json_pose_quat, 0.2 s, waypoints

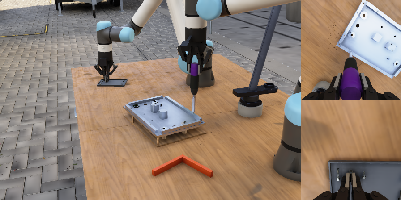R 530 -594 788, 3 -2 -100, -94 34 -4, 2. L 267 56 1006, 0 -3 -100, 71 -71 2, 31. Camera 708 1236 1393, -21 -90 -38, -97 24 -4
{"right": {"position": [0.530, -0.594, 0.788], "rotation": [0.008, -0.572, 0.820, -0.016], "gripper": 0.002}, "left": {"position": [0.267, 0.056, 1.006], "rotation": [0.011, 0.923, 0.383, -0.007], "gripper": 0.031}}

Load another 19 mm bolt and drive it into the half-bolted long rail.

{"right": {"position": [0.530, -0.594, 0.787], "gripper": 0.000}, "left": {"position": [0.267, 0.057, 1.003], "rotation": [0.006, 0.924, 0.383, -0.007], "gripper": 0.000}}
